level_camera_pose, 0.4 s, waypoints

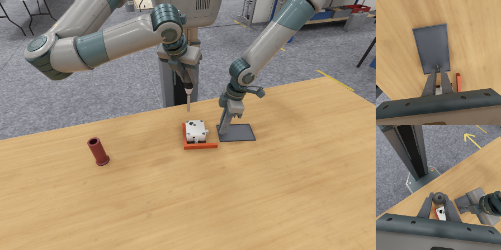R 7 373 640, 23 86 45, 89 0 -45, 32. L 142 558 564, -13 99 0, 6 0 -100, 14. Base. Camera 589, 0 69 73, 100 0 0
R502593410523586545589500455032 L535639391487599500506500400014 B500500500

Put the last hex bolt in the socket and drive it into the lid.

R502593410523586545589500455023 L536642391486599499506500400014
